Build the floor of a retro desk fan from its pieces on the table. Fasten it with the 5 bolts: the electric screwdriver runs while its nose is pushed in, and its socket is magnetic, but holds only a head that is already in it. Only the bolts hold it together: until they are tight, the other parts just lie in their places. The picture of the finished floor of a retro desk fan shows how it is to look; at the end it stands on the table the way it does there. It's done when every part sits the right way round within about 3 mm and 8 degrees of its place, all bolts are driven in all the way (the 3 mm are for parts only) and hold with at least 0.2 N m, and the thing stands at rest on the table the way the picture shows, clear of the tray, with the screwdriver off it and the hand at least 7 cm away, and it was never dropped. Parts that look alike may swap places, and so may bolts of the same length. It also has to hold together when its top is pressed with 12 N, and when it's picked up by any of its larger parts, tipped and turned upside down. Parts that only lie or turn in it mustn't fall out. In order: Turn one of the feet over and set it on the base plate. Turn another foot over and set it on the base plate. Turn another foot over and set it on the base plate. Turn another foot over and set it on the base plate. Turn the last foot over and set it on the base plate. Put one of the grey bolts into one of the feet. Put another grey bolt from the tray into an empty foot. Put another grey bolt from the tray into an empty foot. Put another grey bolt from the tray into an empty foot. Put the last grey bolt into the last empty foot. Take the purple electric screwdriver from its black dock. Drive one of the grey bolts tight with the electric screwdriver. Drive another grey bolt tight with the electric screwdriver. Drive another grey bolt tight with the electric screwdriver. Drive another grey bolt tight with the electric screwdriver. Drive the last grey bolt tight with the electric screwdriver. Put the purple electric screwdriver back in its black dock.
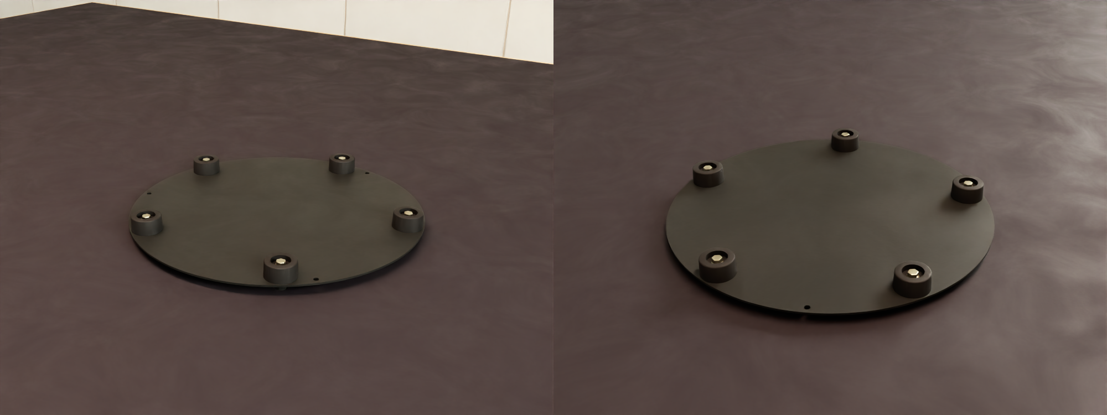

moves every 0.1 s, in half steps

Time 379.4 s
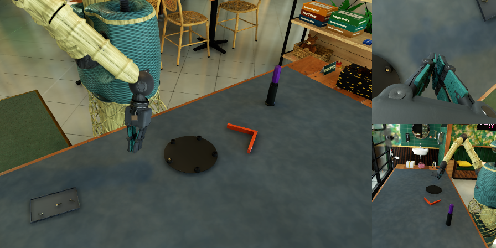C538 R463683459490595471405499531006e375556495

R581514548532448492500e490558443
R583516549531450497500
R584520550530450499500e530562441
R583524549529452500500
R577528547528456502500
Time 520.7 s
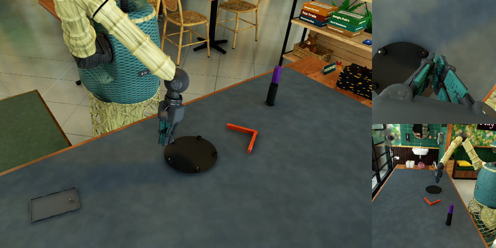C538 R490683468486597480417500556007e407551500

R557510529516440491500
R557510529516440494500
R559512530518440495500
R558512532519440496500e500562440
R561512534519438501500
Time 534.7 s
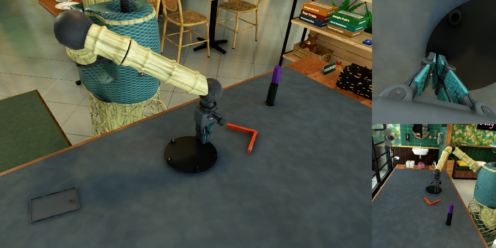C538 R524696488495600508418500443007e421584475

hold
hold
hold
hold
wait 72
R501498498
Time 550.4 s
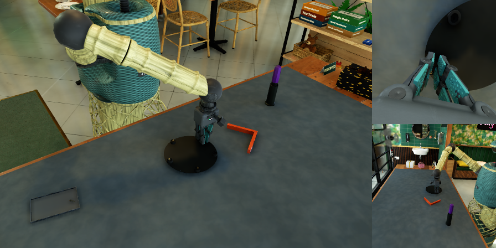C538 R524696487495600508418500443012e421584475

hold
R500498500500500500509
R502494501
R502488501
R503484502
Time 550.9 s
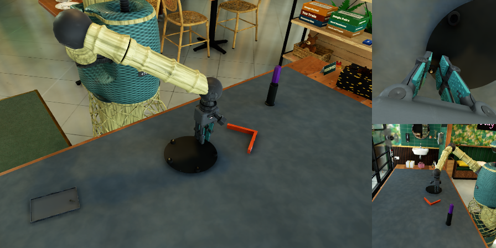C538 R524694488495600508418500443021e420583475

R503484502
R503490502
hold
hold
hold
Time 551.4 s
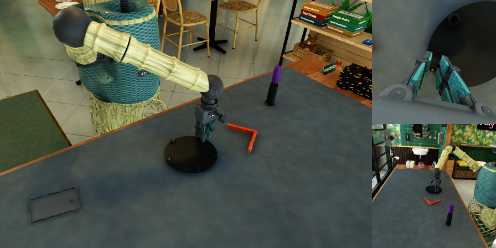C538 R525693488495600508418500443021e420582476

hold
hold
hold
hold
hold
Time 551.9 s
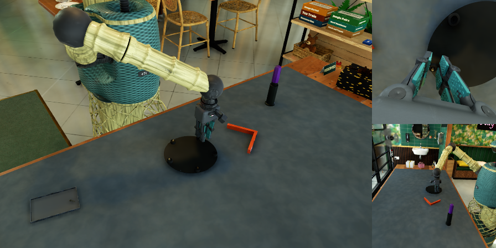C538 R525693488495600508418500443021e420582476

hold
hold
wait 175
R500496500
R500490500
R505480503
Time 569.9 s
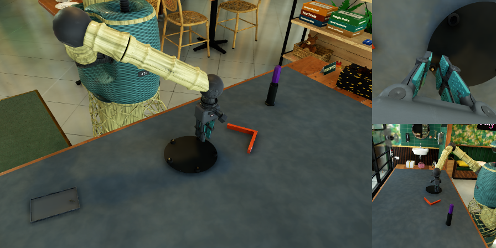C538 R525692488495600508418500443021e420582476

R515470510497500498500
R528466516493500496500
R534464521492500494500
R534470521492500494500
R531482519493500496500
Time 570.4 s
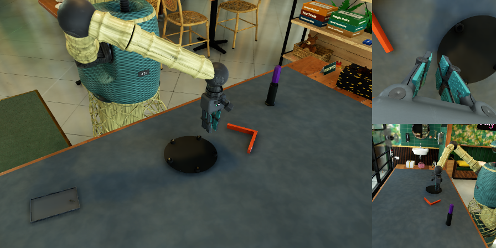C538 R532683492499600502418500443021e424576481

R523492513495498497500e514496507
hold
hold
R500498500
hold
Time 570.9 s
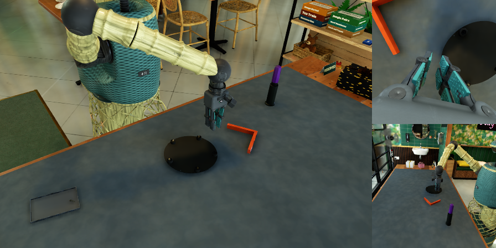C538 R535682493500600500418500442021e426575482

hold
hold
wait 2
Re511472527
R499500502e523446552
Re528442562
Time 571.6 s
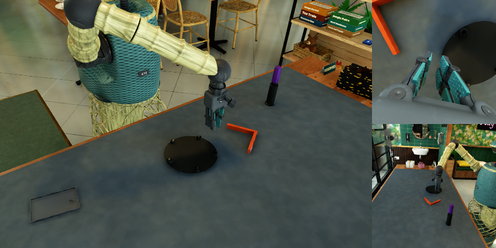C538 R535682493500600500418500442021e428569488

Re529446563
Re531450565
Re533454566
Re534458567
Re534464567
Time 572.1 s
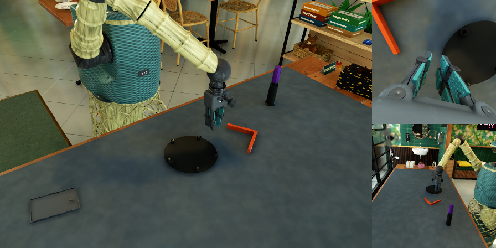C538 R535682494500600500418500442021e437556506

Re534468567
Re537472566
Re537476566
Re534482560
hold
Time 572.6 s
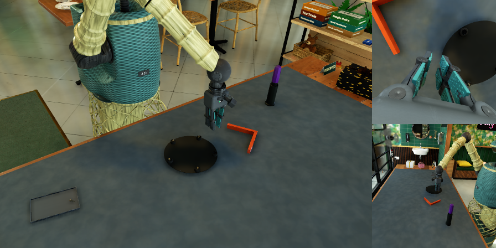C538 R535682494500600500418500442021e446549523

hold
hold
hold
hold
hold
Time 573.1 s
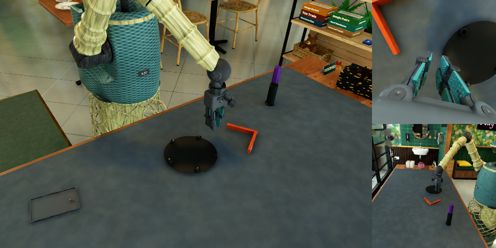C538 R535682494500600500418500442021e446548524

hold
hold
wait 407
R497498498500504500500
R491498492500512500500e500494510
R481496485500522500503
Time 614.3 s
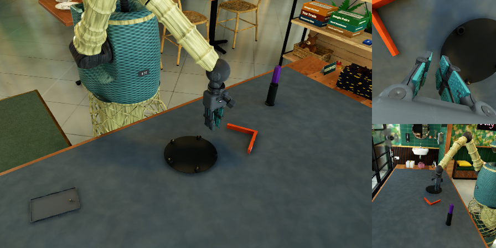C538 R533682492500600500415500448022e446548525

R470496480498532499503
R457494474498544499494
R449492465498554499500
R444494465496560499500e496480541
R441494465494562501500
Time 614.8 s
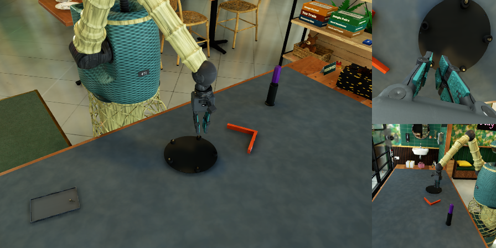C538 R520681484501600498400501494018e444543532

R442492468494562501500
R443492466492560502500e516484552
R442494468491560503500
R444494469492560504500
R444496469494560506500
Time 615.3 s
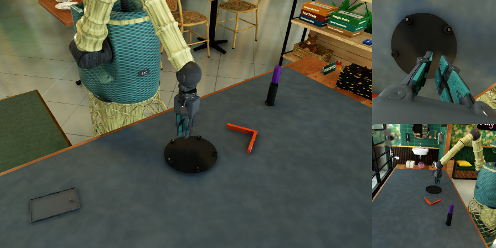C538 R504679475496600492413500550019e447540544

R444498469493562507500e523504530
R446498473493562507500e514504515
R449496475493560507500e511504505
R452496475494560508500e506504494
R452498475495560511500e505508486
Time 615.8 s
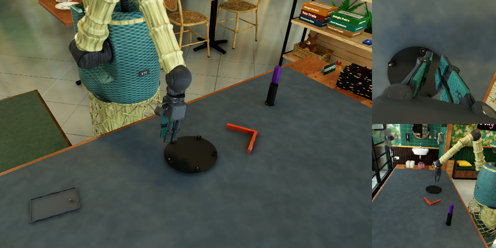C538 R490678467484598492456500590019e450540547

R452500475495560511500e508510484
R452500475498560511500e509512480
R451502476499560512500e508514474
R451504476499560512500
R454502476501560513500
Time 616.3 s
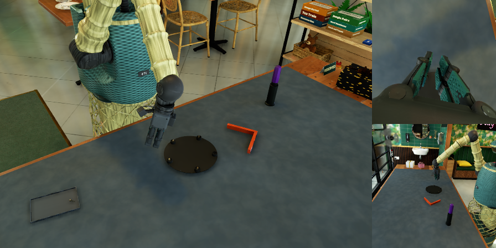C538 R476678460473596504513500599019e452544541

R457500478502560511500e511520466
R458502476502560511500e488514451
R455504477505560511500
R458504476506560509500
R461506476506560509500
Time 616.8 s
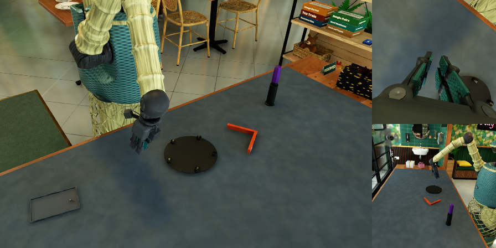C538 R464679454472593525566500575019e452549530

R460506473509560508500
R459506472510560507500
R460506470508560506500
R463504470508560506500
R461506469512560503500e477524445
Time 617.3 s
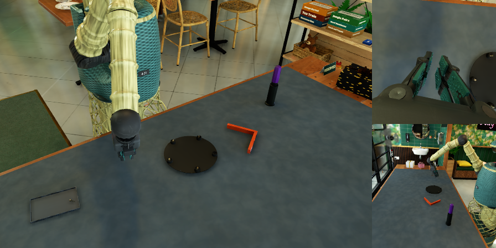C538 R453681445487588546597500526019e448555515

R462506467512560501500
R459508468513560502500
R459506468514560500500
R459510465514560497500
R459508465516558494500
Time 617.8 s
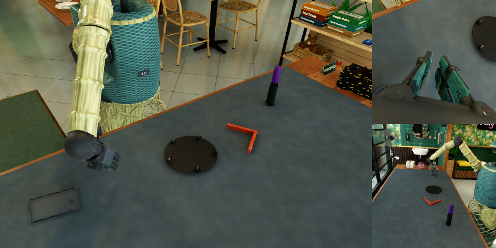C538 R442683436518581556595500469019e437561500

R459506465517558492500e437518450
R459508465516560491500
R459510465514560490500
R456508465513558487500e425508468
R455510467513558485500
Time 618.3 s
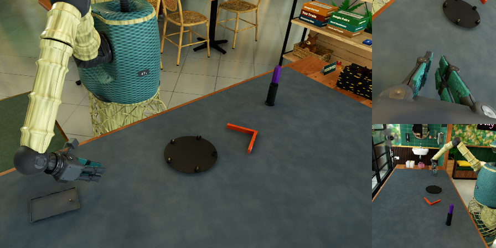C538 R430685426555569547564501423019e418565488

R455512467511558481500
R455514467510556478500e406508478
R454514469510556475500
R455514470506554473500e401510486
R456514472505552472500
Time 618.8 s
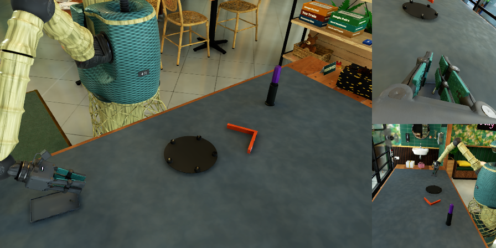C538 R418689416586549514516500401019e392568482

R461516476502548475500
R468516483499538480500
R478514490497526486500e451510498
R489510495498514492500
R498506499499506497500
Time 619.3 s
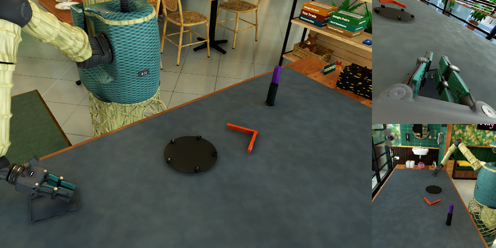C538 R411694413593536491490500401019e374571481

R500502500
hold
hold
hold
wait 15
R502498501500502500500
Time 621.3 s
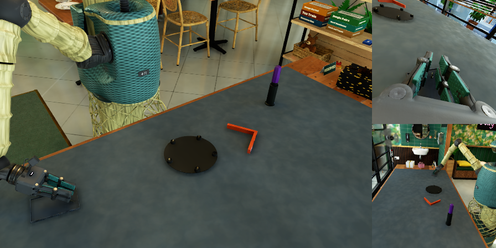C538 R411694413593536490489500401019e374571481

hold
hold
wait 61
R500500500500500500491
R499504497500504500500
R499508497500508500500
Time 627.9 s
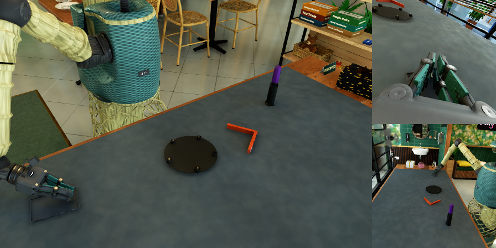C538 R411694412593536488487500401009e373571481

R499512497500508500500
R501512498
R501510498500502500500
hold
R502500501
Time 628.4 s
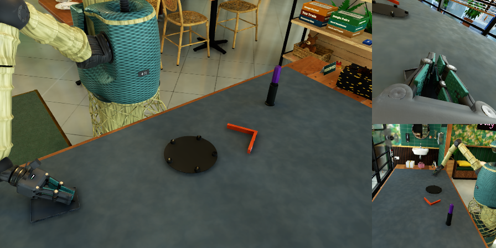C538 R411697411592536485484500401009e372573480

R502500501500500500503
R502500501500500500503
R500500500499500502495
hold
R502500501500500500500
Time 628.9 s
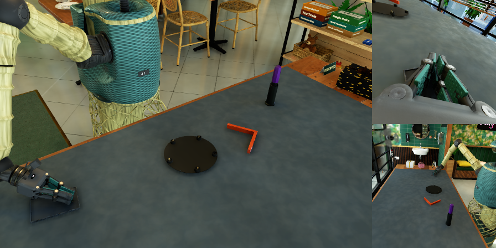C538 R411697411592536485484500401007e372572480

hold
R502500501500500500497
hold
hold
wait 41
R502496501
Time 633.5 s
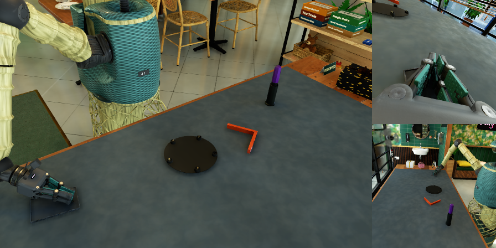C538 R411697411592536485484500401006e372573480

R503492502500498500500
R509484504501490503500
R518478505501480506500
R533476508500468510500e555494497
R547476513498454513500
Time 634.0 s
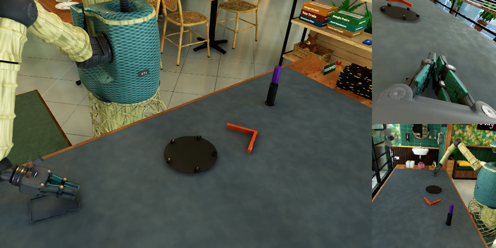C538 R416692413591541502503500400006e379571480

R558478515499446516500
R561480517496440517500e589512490
R563482521494438515500
R565484522494438515500
R564482524493438514500e593510502
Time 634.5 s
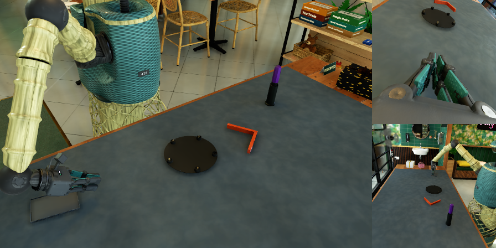C538 R433687418569555547556500417006e402573479

R562484525489438512500
R564486527488438511500
R560488529486438510500
R557488529484438509500e590500527
R559490530484438509500
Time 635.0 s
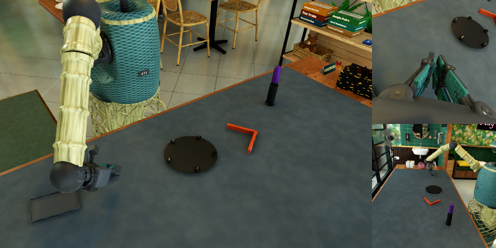C538 R449684426527568568593500463006e426574483

R560492533484440506500
R558492532483438503500
R556492531483438500500
R558492532483438500500e572484558
R557492534482438498500
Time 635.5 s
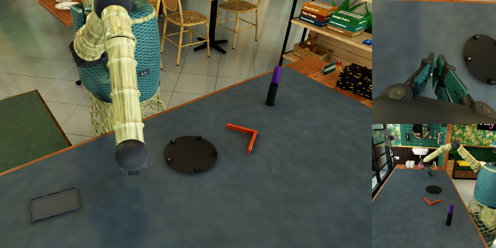C538 R465682434487579560598500522006e447571496

R558492532483440496500
R553494529486440493500
R550500529485438490500
R552500530485438490500
R549498531486440488500e527470564
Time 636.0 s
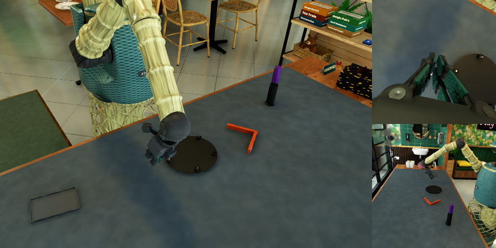C538 R480681443466588533569500573006e458564513

R549500528489440488500
R550502526490440486500
R551502525492440483500
R548502525495438482500
R549502524497438483500
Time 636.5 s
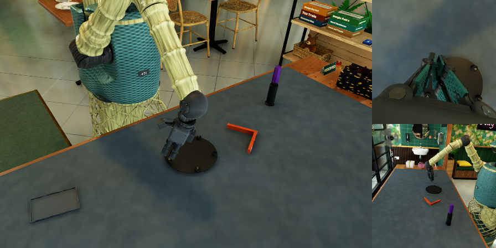C538 R494682450468595506516499599006e459556525

R550502522498440482500
R550504522501440481500
R551506520502440482500
R553510519504440483500
R552510516507440483500
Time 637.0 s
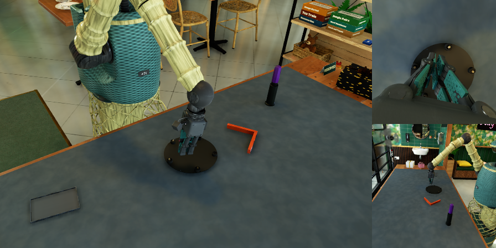C538 R508684455484599493459499591006e450551524

R552508516508440484500
R554510517510440485500
R558512518512440486500
R562514515513440487500e471534432
R559516516515440488500
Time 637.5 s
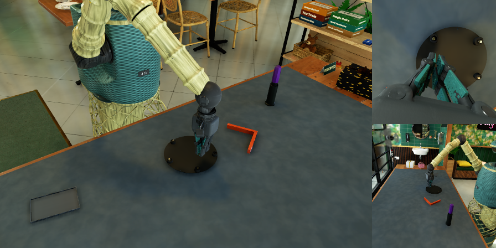C538 R522687460498600498419499558006e441556508

R556518517516442491500
R546520514514452493500
R537520510511464495500
R524516507507478497500
R512512503504488498500
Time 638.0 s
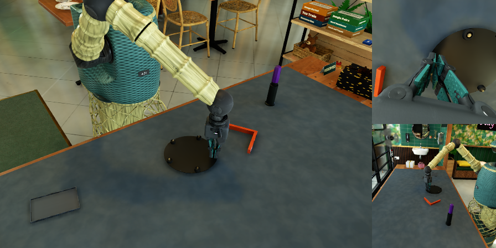C538 R534692463502600509402500521006e440568495

R505508503
hold
hold
hold
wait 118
R499500502
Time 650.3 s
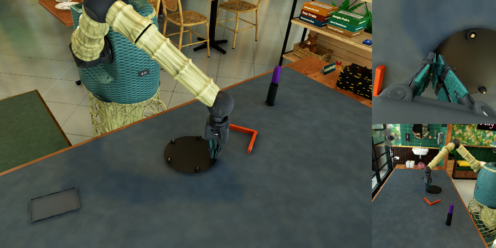C538 R535693463502599510402500519006e440569494

R497504501
R498506499
R500506500
R500506500
hold
